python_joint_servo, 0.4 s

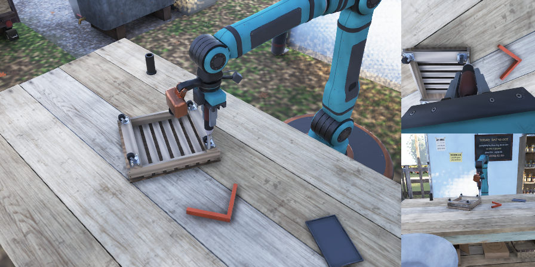R joints 15 3 97 0 80 0, 661 -167 195, -1 0 -100, 27 96 -1, 30. Base. Camera 1260 389 889, -52 -52 -68, -69 72 -1
arm.servo_j([0.269, 0.047, 1.699, -0.006, 1.397, 0.005])
arm.gripper.move(0.030)
base.move(0.000, 0.000, 0.000)

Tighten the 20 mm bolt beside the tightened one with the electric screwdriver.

arm.servo_j([0.269, 0.048, 1.706, -0.004, 1.387, 0.004])
arm.gripper.move(0.000)
